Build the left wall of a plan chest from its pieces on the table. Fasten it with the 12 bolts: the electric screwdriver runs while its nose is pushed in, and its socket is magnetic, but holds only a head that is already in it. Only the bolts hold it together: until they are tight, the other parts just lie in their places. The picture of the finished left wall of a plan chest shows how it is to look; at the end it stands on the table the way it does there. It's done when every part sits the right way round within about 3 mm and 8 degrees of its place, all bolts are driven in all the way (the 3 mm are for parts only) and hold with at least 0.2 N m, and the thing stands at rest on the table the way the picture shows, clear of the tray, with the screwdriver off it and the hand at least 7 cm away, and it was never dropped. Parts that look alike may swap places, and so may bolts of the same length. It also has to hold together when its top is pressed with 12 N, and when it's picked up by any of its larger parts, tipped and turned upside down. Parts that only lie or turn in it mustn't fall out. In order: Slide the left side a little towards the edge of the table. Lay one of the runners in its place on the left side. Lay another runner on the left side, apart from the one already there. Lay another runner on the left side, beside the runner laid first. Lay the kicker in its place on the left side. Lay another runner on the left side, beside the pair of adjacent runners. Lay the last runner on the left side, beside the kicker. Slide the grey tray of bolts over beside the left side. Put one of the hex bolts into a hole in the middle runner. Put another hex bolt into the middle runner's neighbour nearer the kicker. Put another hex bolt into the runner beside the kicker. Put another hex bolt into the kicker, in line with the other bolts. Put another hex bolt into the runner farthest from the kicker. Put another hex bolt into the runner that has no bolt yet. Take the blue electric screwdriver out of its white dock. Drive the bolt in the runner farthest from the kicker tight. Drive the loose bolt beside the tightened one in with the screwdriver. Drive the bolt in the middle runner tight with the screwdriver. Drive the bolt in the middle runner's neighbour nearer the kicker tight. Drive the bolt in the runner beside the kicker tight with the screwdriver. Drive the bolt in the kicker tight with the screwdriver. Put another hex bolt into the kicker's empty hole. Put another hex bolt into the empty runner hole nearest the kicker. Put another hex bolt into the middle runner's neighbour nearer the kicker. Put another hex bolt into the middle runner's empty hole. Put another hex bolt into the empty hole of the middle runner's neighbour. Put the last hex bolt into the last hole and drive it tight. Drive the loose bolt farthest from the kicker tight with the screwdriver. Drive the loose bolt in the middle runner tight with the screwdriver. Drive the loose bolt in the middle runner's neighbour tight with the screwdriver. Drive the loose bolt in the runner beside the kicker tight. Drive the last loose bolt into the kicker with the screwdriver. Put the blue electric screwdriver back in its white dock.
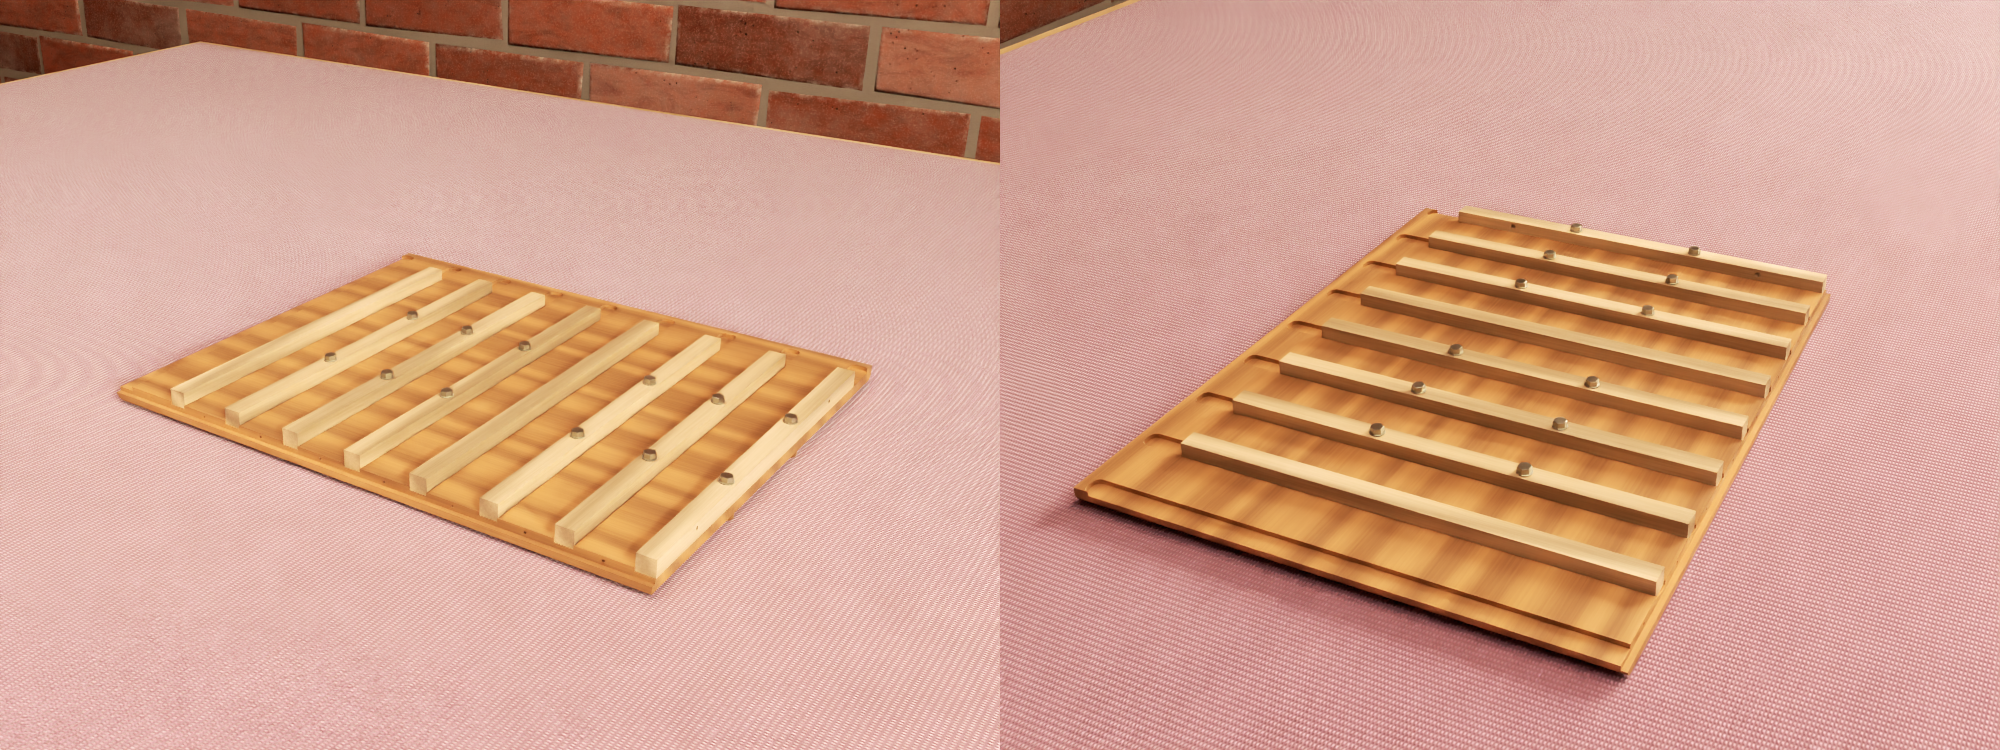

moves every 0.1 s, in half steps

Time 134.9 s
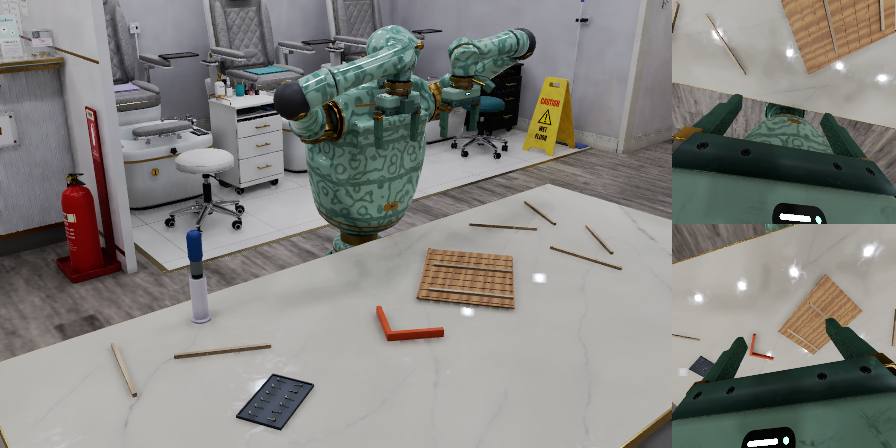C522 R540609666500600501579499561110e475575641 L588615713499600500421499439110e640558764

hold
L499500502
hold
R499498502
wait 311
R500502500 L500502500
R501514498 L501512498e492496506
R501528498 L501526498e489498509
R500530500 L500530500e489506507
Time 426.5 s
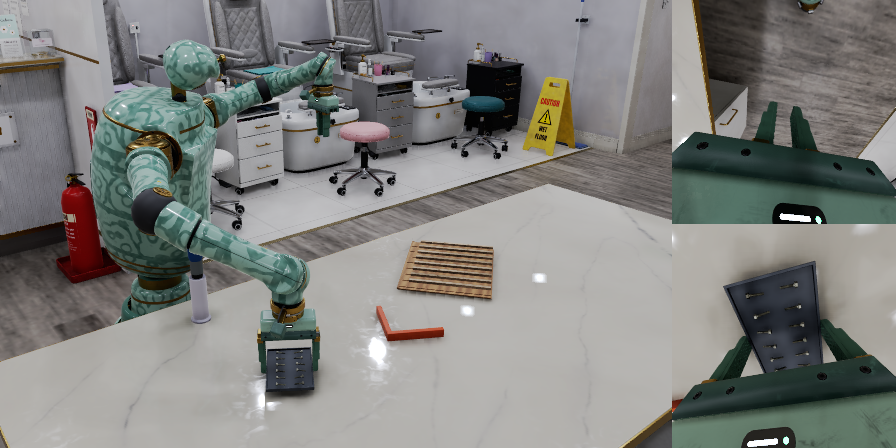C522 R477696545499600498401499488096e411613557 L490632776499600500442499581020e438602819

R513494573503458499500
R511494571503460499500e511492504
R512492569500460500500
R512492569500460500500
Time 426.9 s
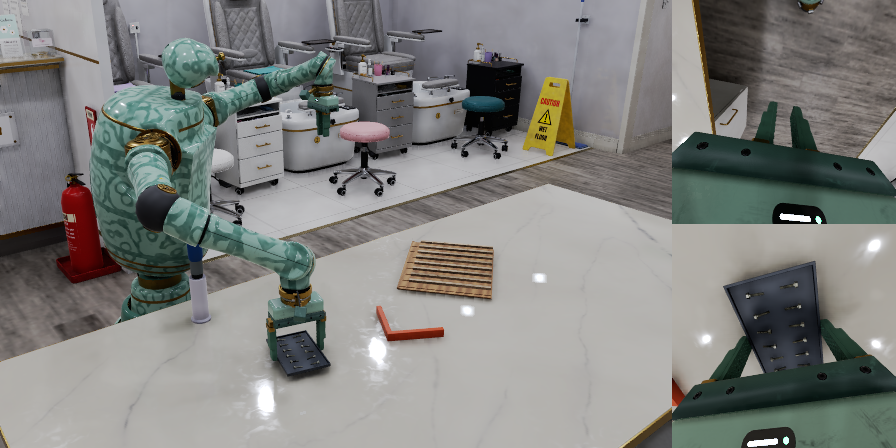C522 R479696560499600498409499458096e413611558 L490632776500600500442500581020e438601819

R512494569500460500500
R514492569500460500500
R513490571500460500500
R513488573502460501500
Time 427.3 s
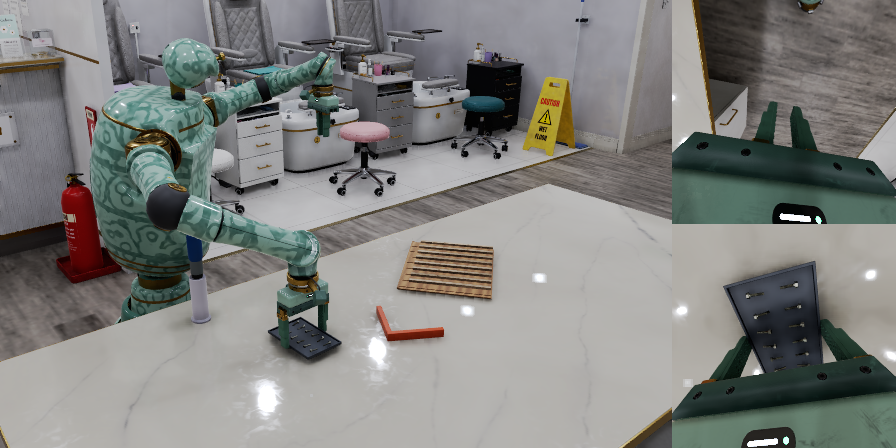C522 R483696575500600498427499432096e418611560 L490632776500600500442499581020e438601819

R515490574502460501500e536492513
R515492572500460500500
R516492570500460500500
R518490569501462498500
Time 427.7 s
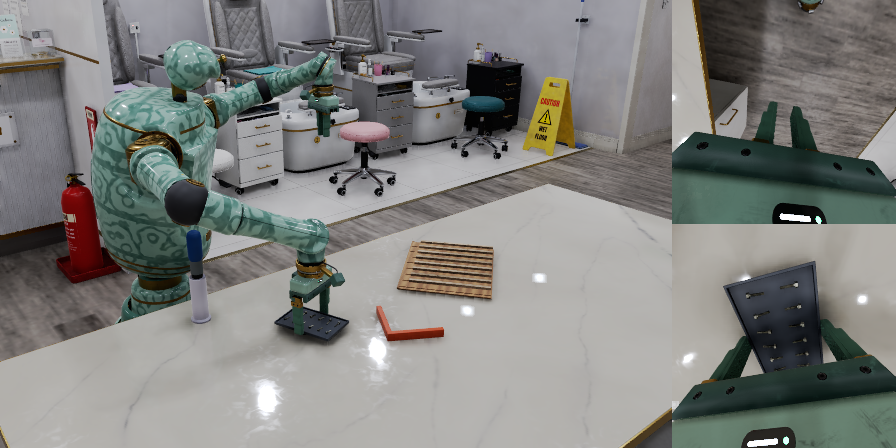C522 R487695591500600499451499413096e426610563 L491632776500600500442500581020e438602819

R519492565501464498500
R524494564500464500500
R528496565500464500500
R527494567500464500500e551494539
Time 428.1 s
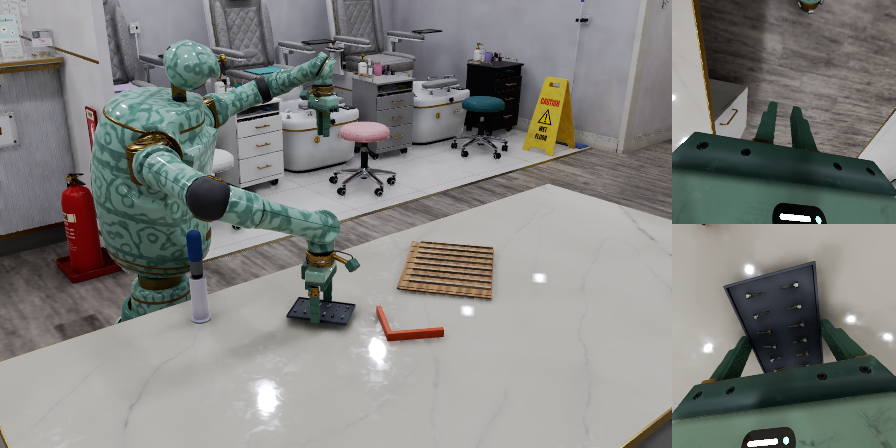C522 R492696605500600499477499403096e436610569 L490632776499600500442499581020e438602819

R523492566500464500500
R523492568501464498500
R525494569501464498500
R530492566500464500500
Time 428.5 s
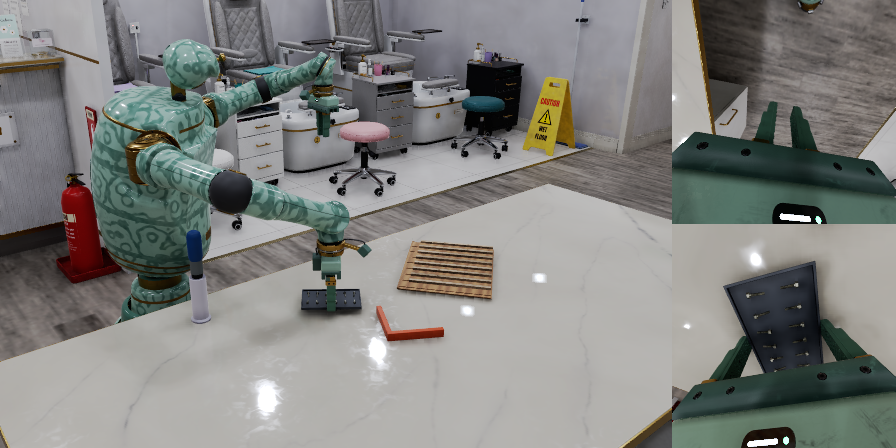C522 R498696620500600499505499400096e446610578 L490632776499600500442499581020e438602819

R528492565500466500500
R528492565501466498500
R526492565501464498500
R525490567500464500500
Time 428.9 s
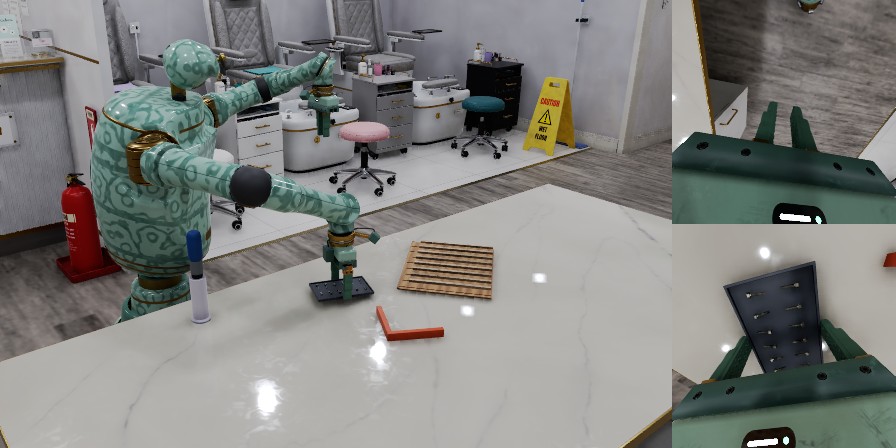C522 R505696634500600499532499405096e455611589 L490632776500600500442499581020e438602819

R525492569500464500500
R525492569501464498500
R524494564501464498500
R525494560500464500500
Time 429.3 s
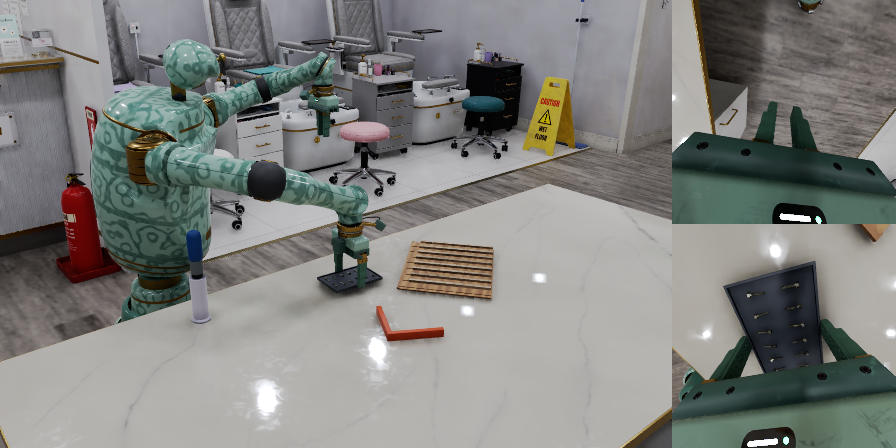C522 R510696649500600499557499418096e461612602 L490632776500600500442500581020e438602819

R525490560500466500500
R522490555501470498500
R513498538501480498500
R504506520501490498500
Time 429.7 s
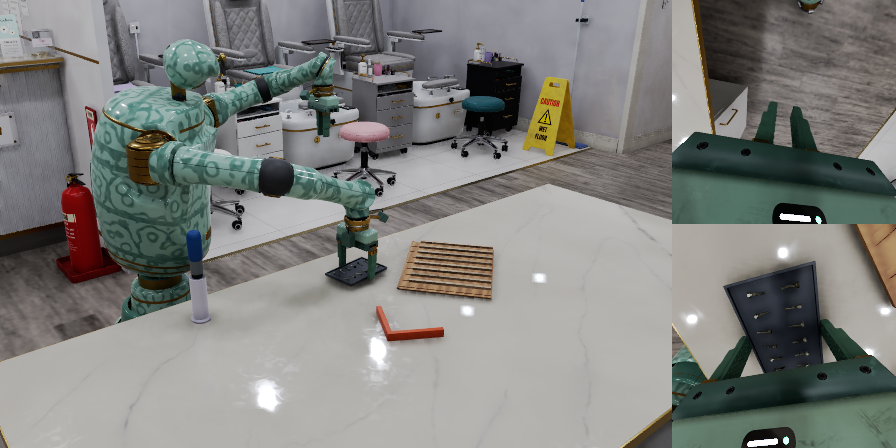C522 R515697659501600500572499431096e465614614 L490632776500600500442500581020e438602819

R500508508
R499504504
R500500500
R500500500
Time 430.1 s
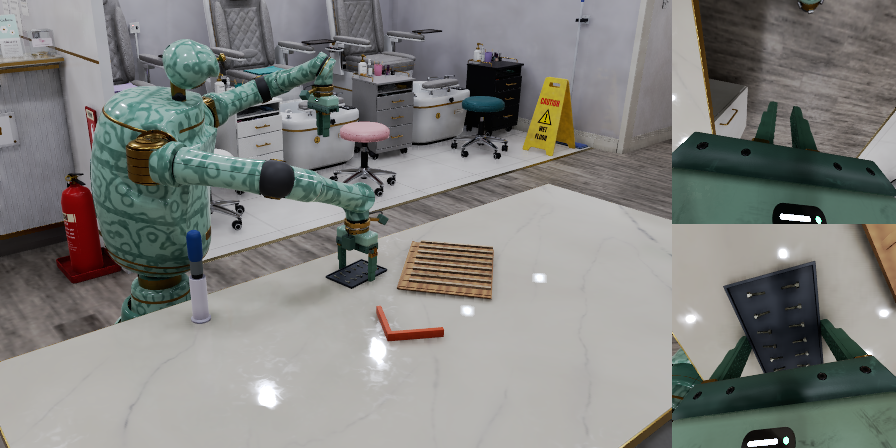C522 R515698660501600500573499431096e465615615 L490632776500600500442500581020e438602819

hold
hold
hold
hold
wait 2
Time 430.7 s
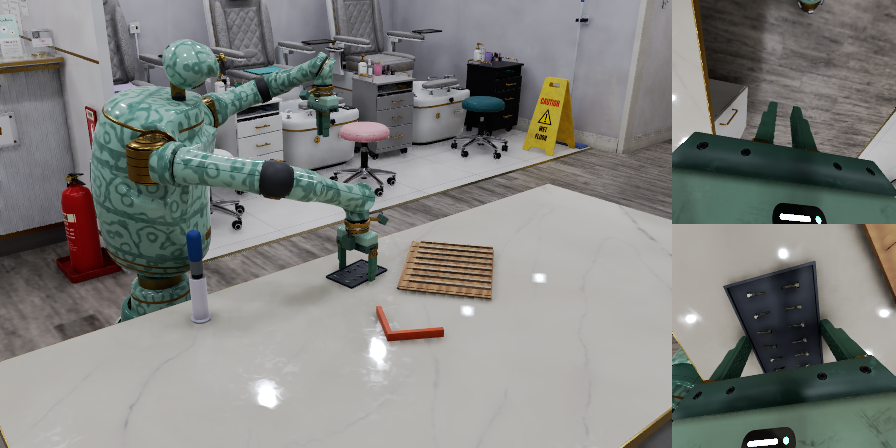C522 R515698660501600500573499431096e465615615 L490632776500600500442500581020e438602819

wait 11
R498500499
hold
hold
hold
hold
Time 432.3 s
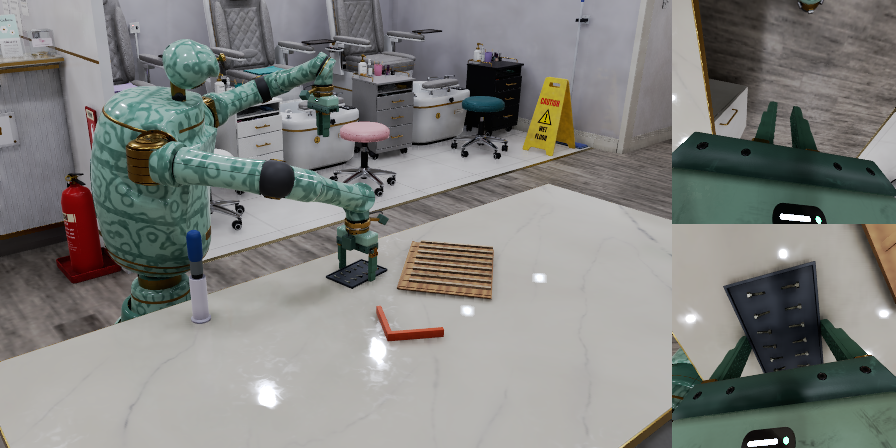C522 R515698660501600500573499431096e465615615 L490632776500600500442500581020e438602819

hold
hold
hold
hold
hold
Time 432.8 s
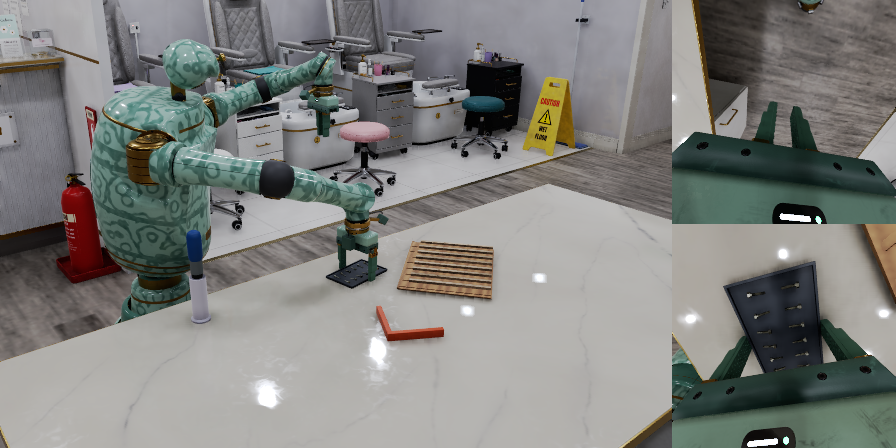C522 R515698660501600500573499431096e465615615 L490632776500600500442500581020e438602819

hold
hold
hold
hold
hold
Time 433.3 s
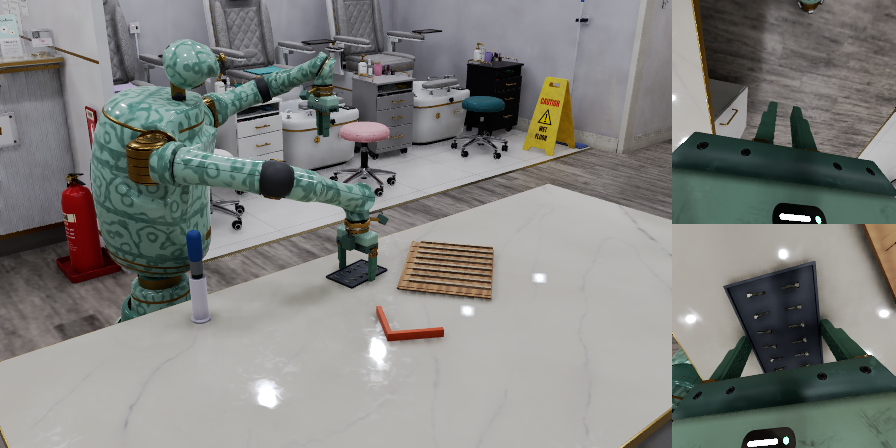C522 R515698660501600500573499431096e465615615 L490632776500600500442500581020e438602819

hold
R498506499499500502514
hold
hold
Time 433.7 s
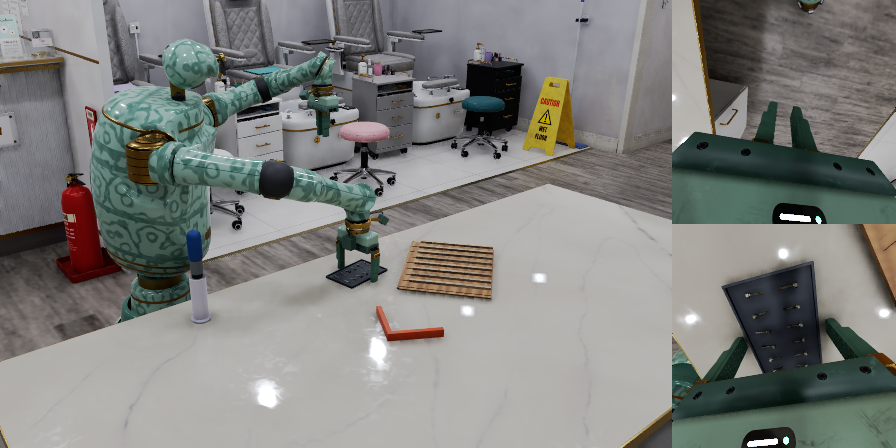C522 R515698660501600500573499431109e465616615 L490632776500600500442500581020e438602819

hold
R497504501500500500500
R497496501
R498486499
R501468498
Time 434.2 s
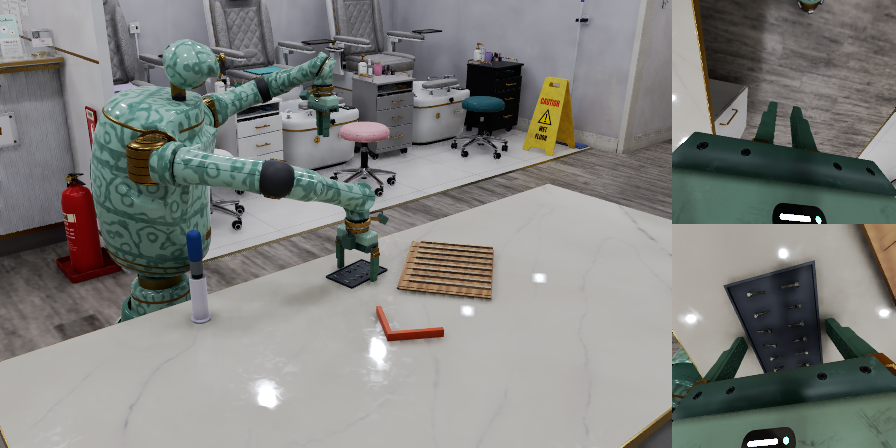C522 R515697660501600500573499431110e465615615 L490632776500600500442500581020e438602819

R499456497 L497502497501496498500
R491456489 L498512485499484496500
R486454477 L497526470497466491503
R478442462 L496542453495448484500
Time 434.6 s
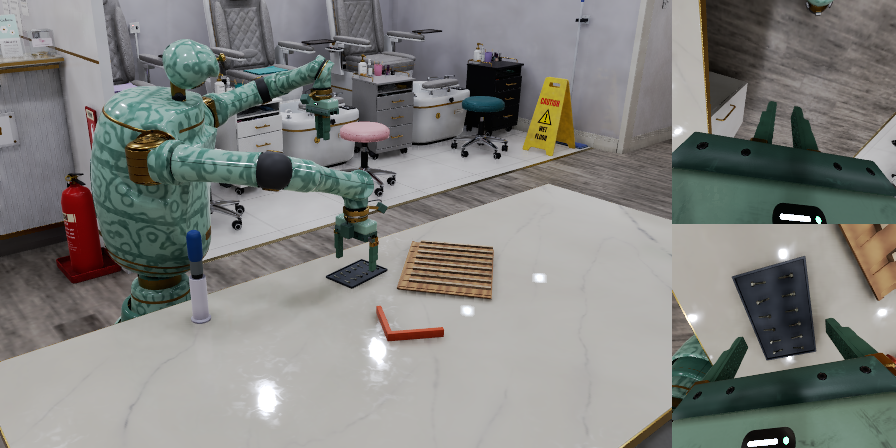C522 R514688657501600500573499431110e464608610 L490635773503600500431503573023e438603820

R470428449 L498552441491434481495
R465426439 L497554436488428479500
R460434433 L499554437483428480500
R458438432e456452434 L499556437481428481500
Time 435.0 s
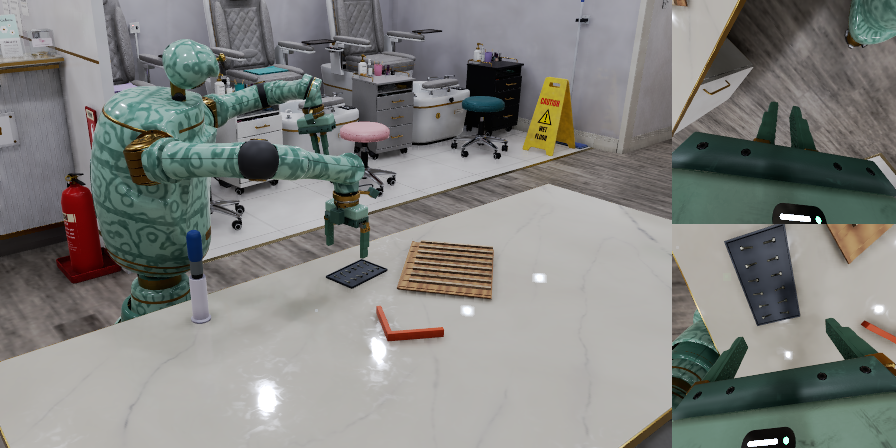C522 R506673645502600500572499431110e457597595 L490647760519598497406519528018e438607819

R458438432 L499560437479428481500
R459436430 L500560435475430480500
R460432429 L498558432471432480497
R458436426 L494560433468432482500
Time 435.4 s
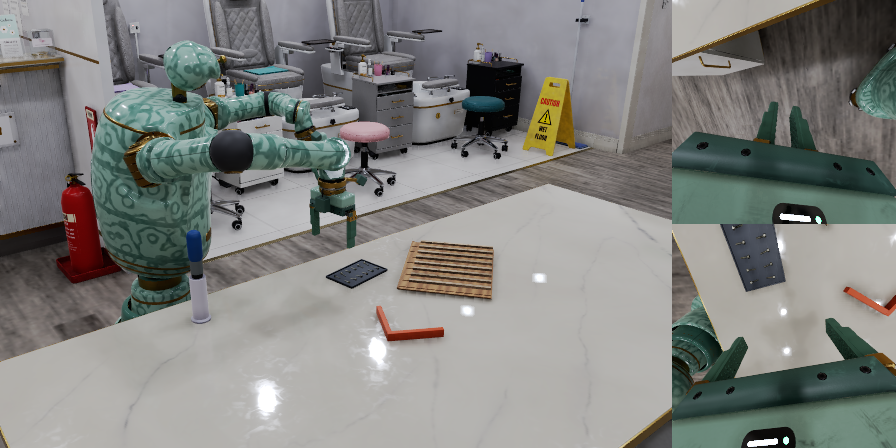C522 R498659630502600500573499431110e445589582 L491660745535593494409532472016e444613816

R458436426 L493560435466432483500
R460436429 L496560434463434484500
R460434429 L496558434461436484500
R458436426 L495556436459438483500
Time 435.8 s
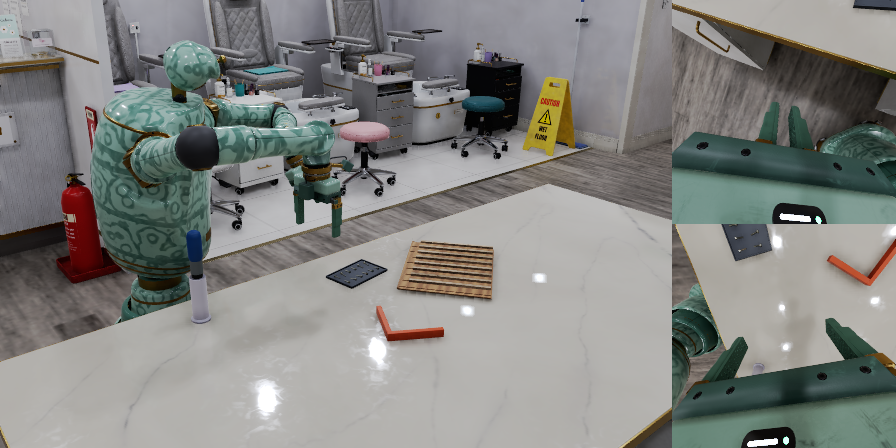C522 R489645614502600500573499431110e430584571 L490673731550586491440527425015e452624807

R458440428 L496550440459442485503
R463448436 L496544446461450485500
R473458445 L495538455466458487495
R481468460e475508486 L496530467475470492500
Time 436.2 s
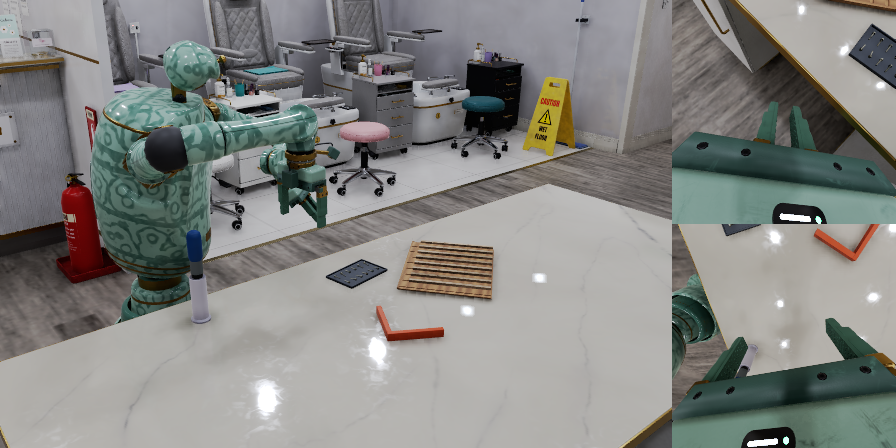C522 R481634600501600501572499431110e418583564 L489683719562578489476506403013e455638797

R488480477 L496520478485482495500
R495490490 L499510491492492498500
hold
hold
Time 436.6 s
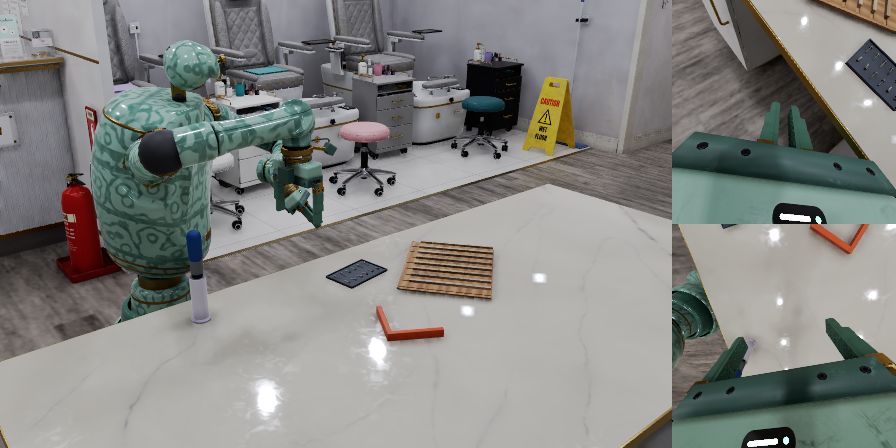C522 R480631597501600500572500431110e416584563 L489686716564576489484499401013e455643795

R498500499
hold
hold
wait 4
B500501499
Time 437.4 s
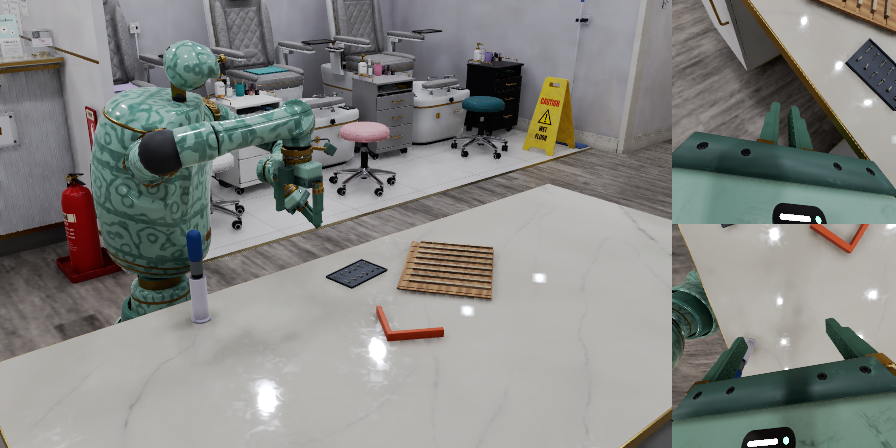C522 R480631597501600500572500431110e416584563 L489686716564576489484499401013e455643795

B502504493
B505510482
B509517469
B513524458
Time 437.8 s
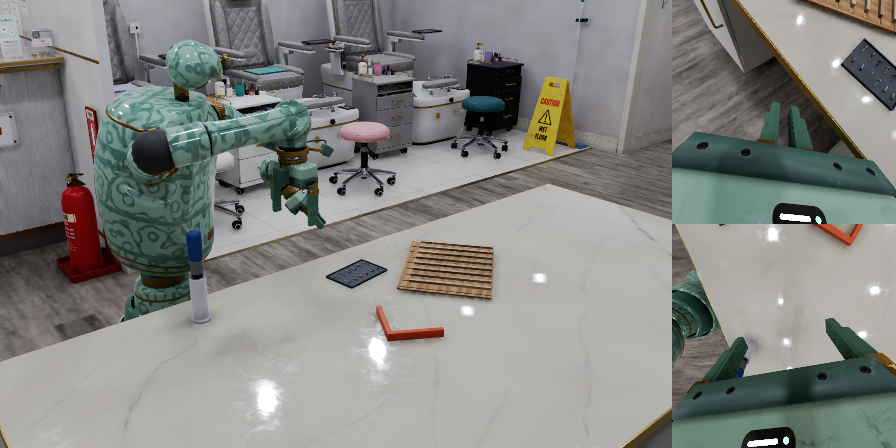C522 R477631595501600500569500427110e411584565 L492686714564576486479500402013e462643794

B516529448
B519533439
B521538432
B523540427
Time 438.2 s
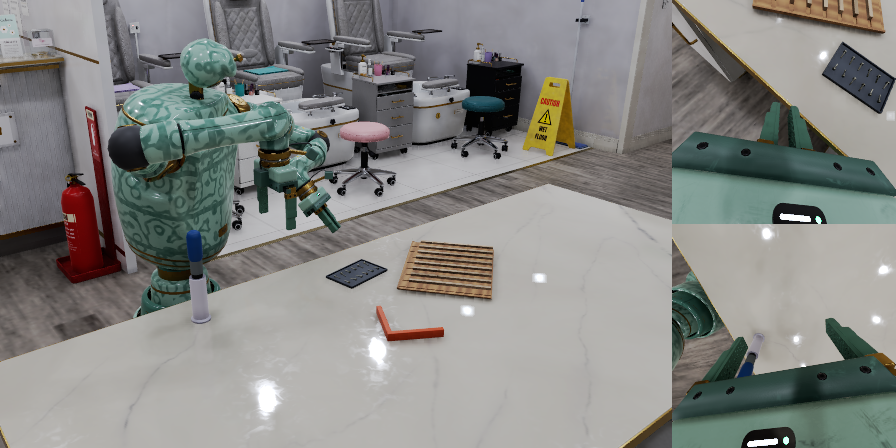C522 R467631591501600500554500416110e397584573 L503686705560576474461500408013e488643789

B524541425
B524542424
B524541425
B523539429
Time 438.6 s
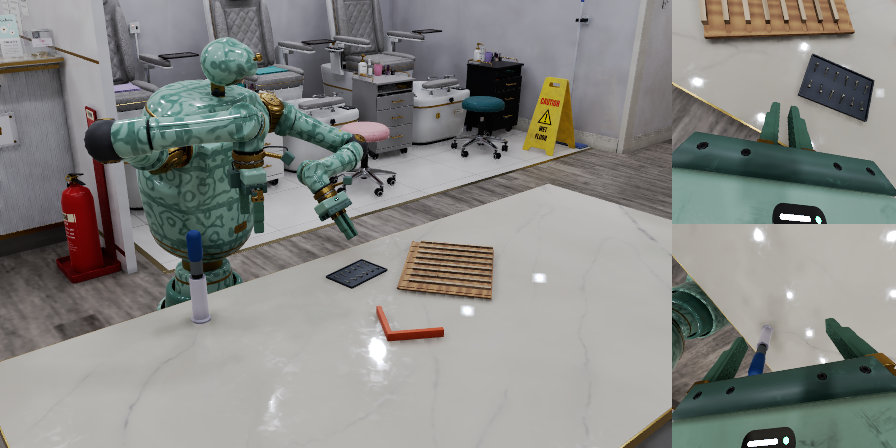C522 R453631588501600500534500406110e381584587 L515686691553576461441499419013e519643776

B520537435
B517532443
B515527452
B512521463
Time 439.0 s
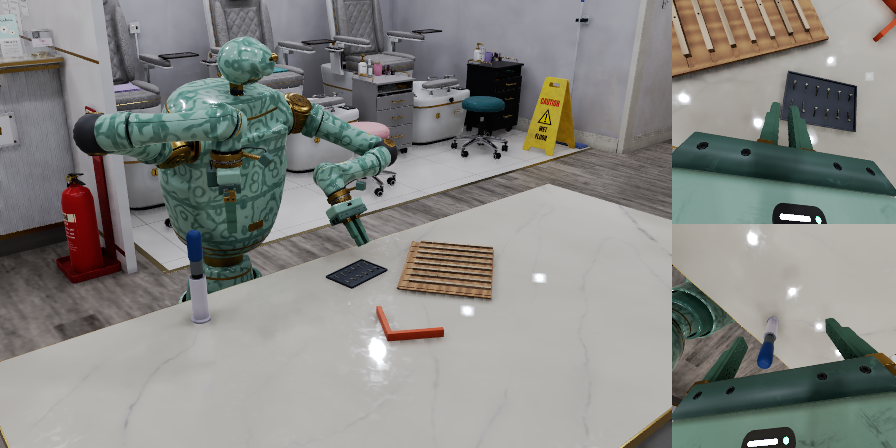C522 R442631589501600500517500401110e371584600 L521686679545576453428499431013e540642762

B508515474
B504507486
hold
hold
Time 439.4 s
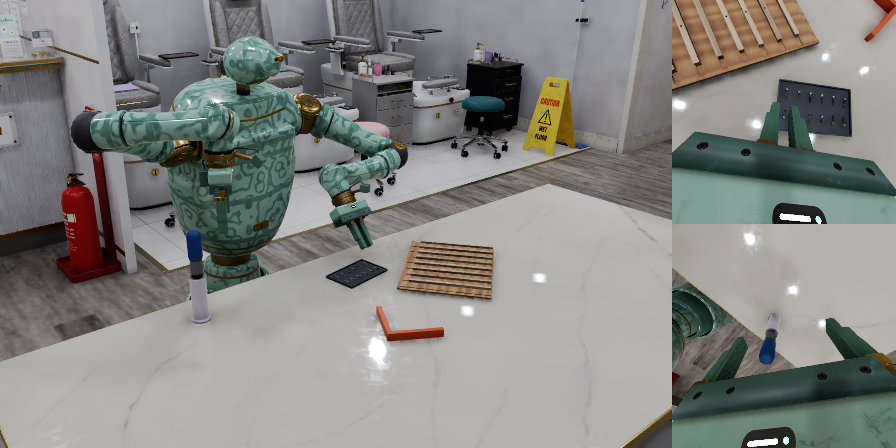C522 R439631589501600500512500401110e369584604 L523686675542576450425499434013e546642757

hold
hold
hold
hold
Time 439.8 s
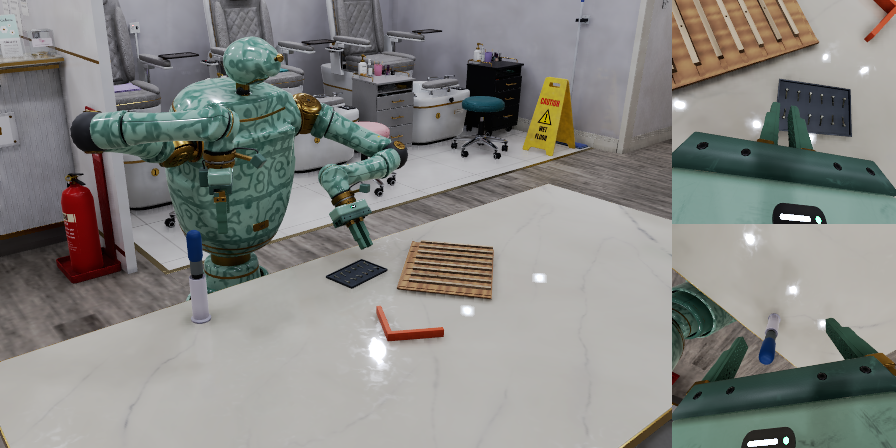C522 R439631589501600500512500401110e369584603 L523686675542576450425499434013e546643757

hold
hold
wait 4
L496512499
L490526497
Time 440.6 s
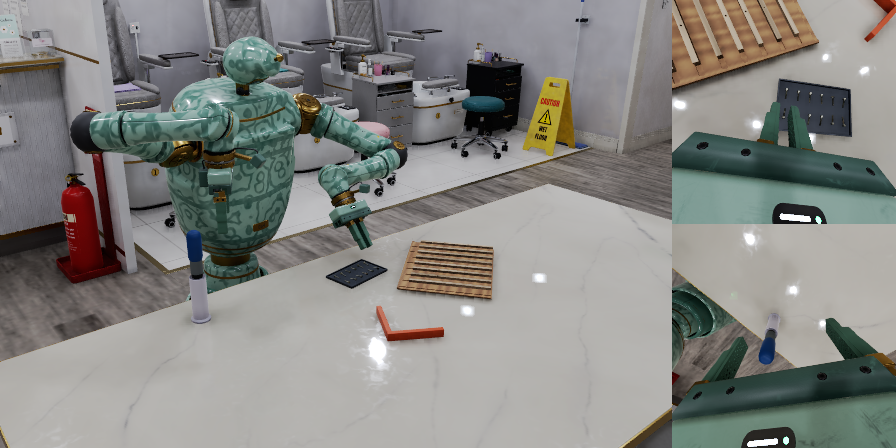C522 R439631589501600500512500401110e369584603 L522687675543576451425499434013e546643757

L490528497
L492522498
L496512499
hold
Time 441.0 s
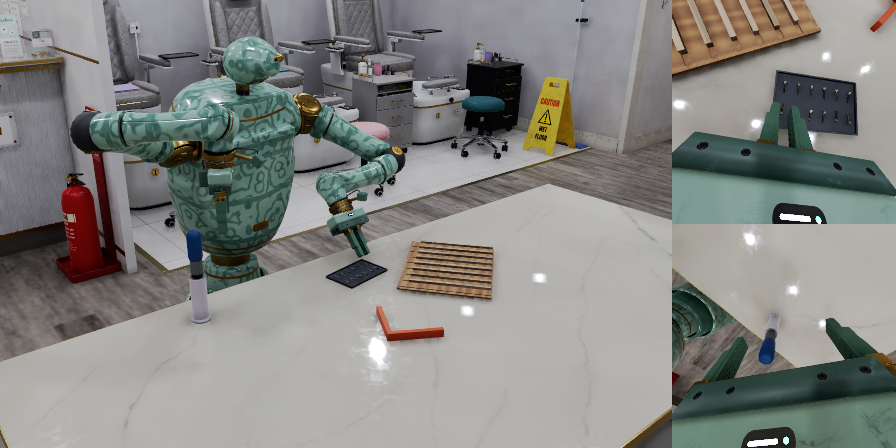C522 R439631589501600500512500401110e369584603 L521692674543576451425499434013e544646756

hold
hold
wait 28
L501502498500504500500
L504510495500510500500
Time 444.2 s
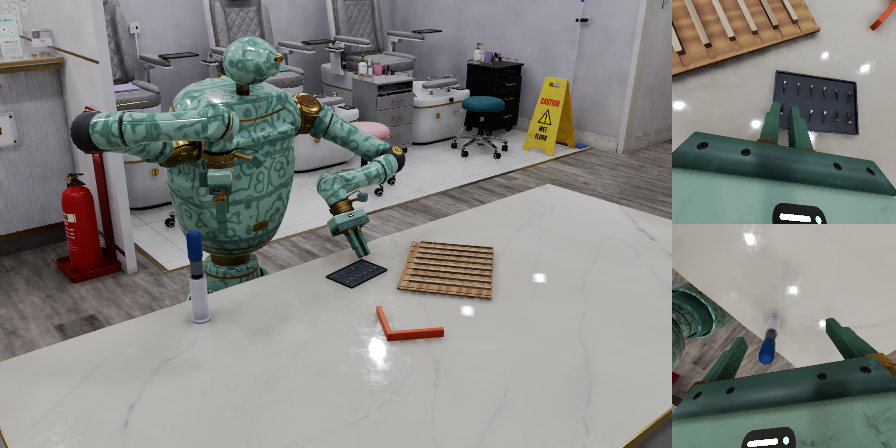C522 R439631589501600500512500401110e369584603 L521693674541576450423499436013e544646757

L506514494500512500500
L506516495498508499500
L503514497498504499500
L500508500
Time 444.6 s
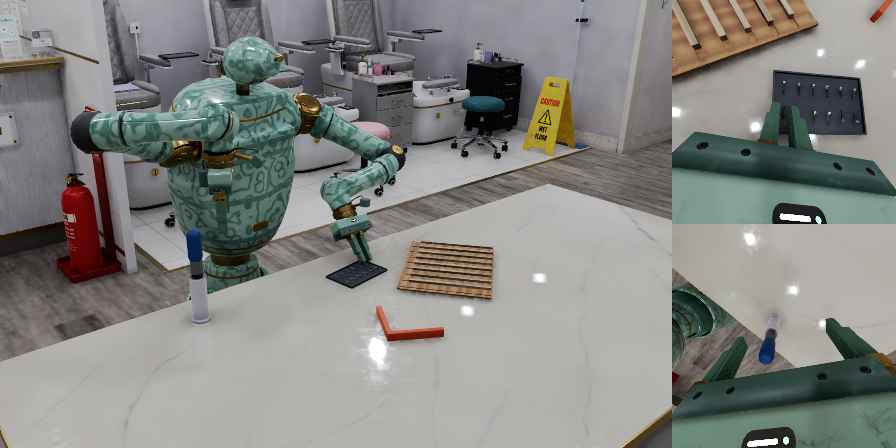C522 R439631589501600500512500401110e369584603 L522696672539575447420499440013e544646759

L497502501500494500496
L496498499500478500500e488518471
L495498496500472500500
L497500497
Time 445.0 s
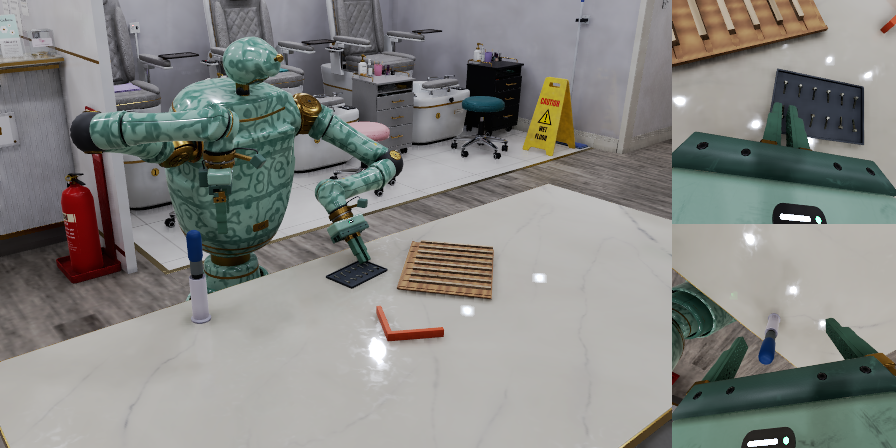C522 R439631589501600500512500401110e369584603 L522696672546575453429499430008e542649754

L498504499
L499504502
L499504502
hold
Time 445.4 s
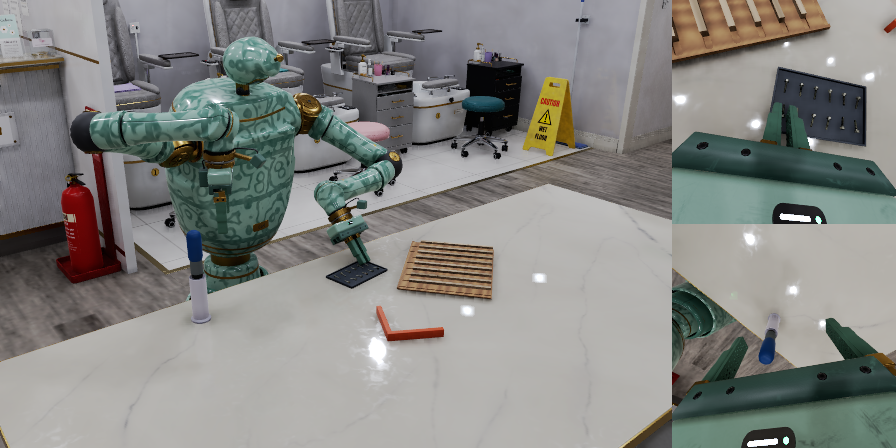C522 R439631589501600500512500401110e369584603 L522697672546575453429500429008e542650754

L500500500500500500492
hold
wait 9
L497498501
L497494501
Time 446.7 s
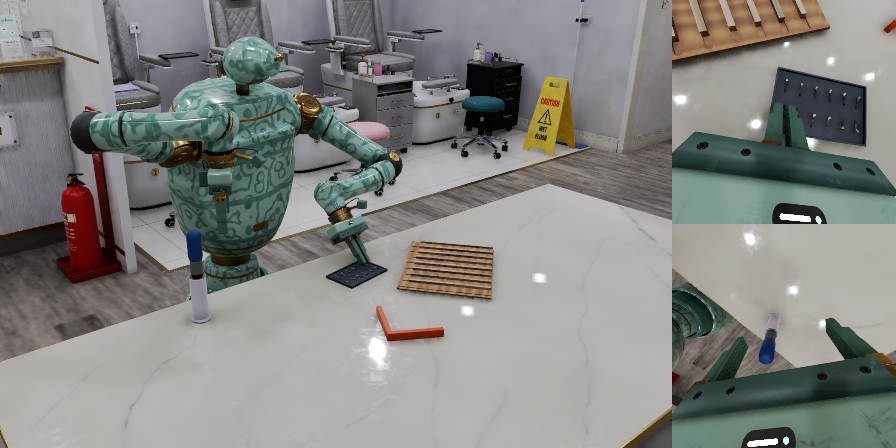C522 R439631589501600500512500401110e369584603 L521697672546575453429500429006e542650754

L498484499
L498472499
L503468499500498500500
L518468497
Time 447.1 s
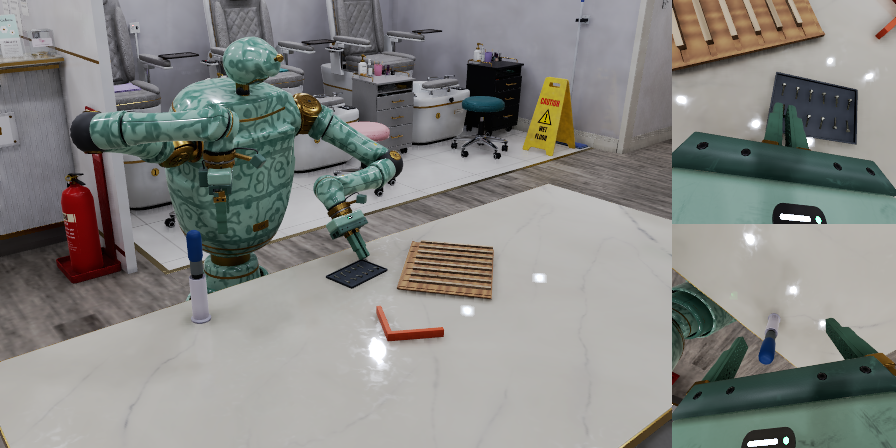C522 R439631589501600500512500401110e369584603 L521692672546575453429499429006e542649753

L537468495494492506500e519470514
L559466493483480520500
L574470492473464533500
L578482493464450547500
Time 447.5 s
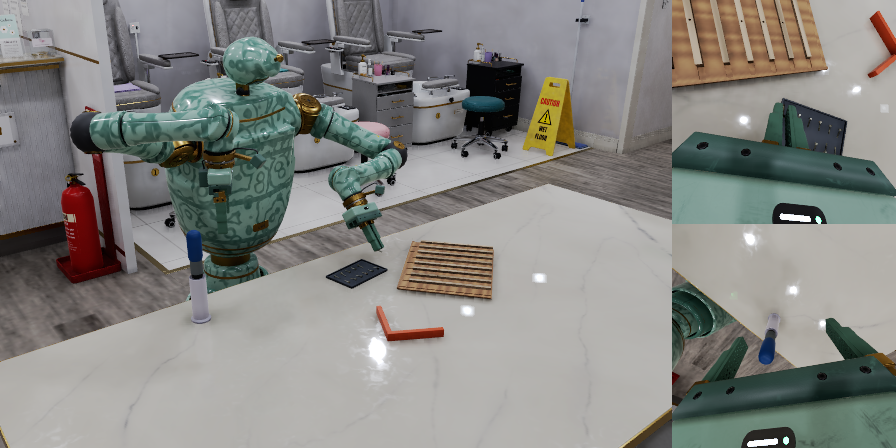C522 R439631589501600500512500401110e369584603 L533685670543576452443482420006e546643759

L580494494459440556500
L583500495457434562500e500492554
L587502498458430568500
L586500500459430569500
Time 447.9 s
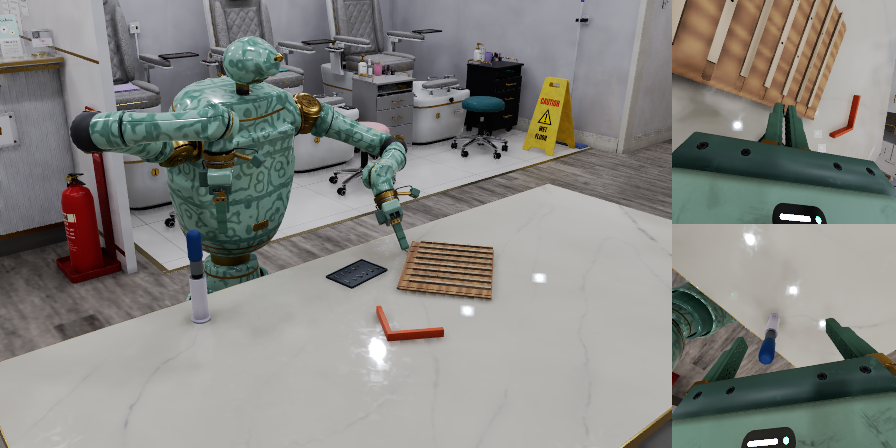C522 R439631589501600500512500401110e369584603 L552685669531578446503443418006e546641770

L585500497463430570500
L588502494466430573500
L590500493468428574500
L588498494472428575500
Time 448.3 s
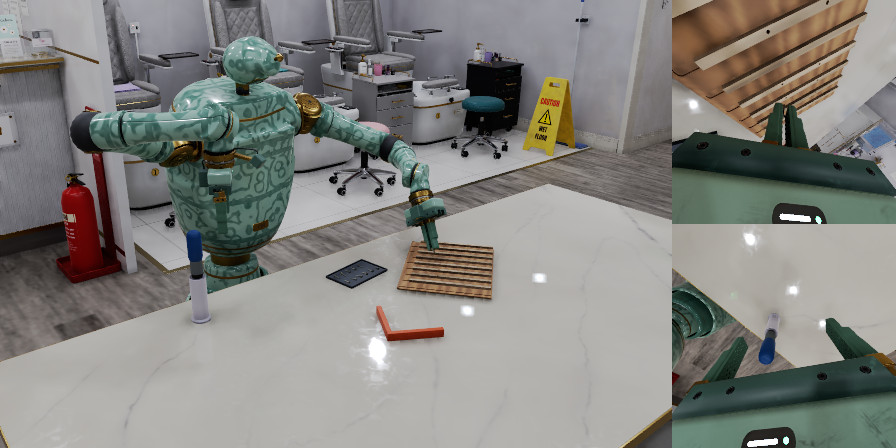C522 R439631589501600500512500401110e369584603 L571685668519577440572447455006e546641772

L581498494477434572500
L575502494483440568500
L559510493488454553500
L533520496493474529500
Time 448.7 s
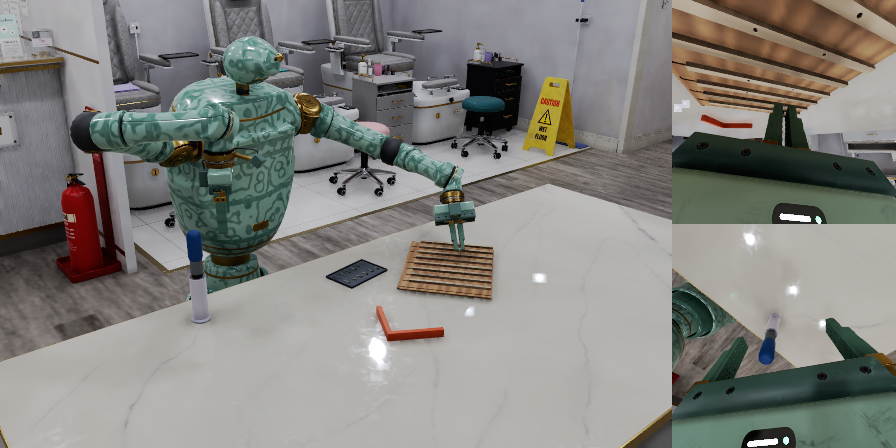C522 R439631589501600500512500401110e369584603 L587686666508575435599489499006e546642765

L511526497496488511500
L504518499499496504500
hold
hold
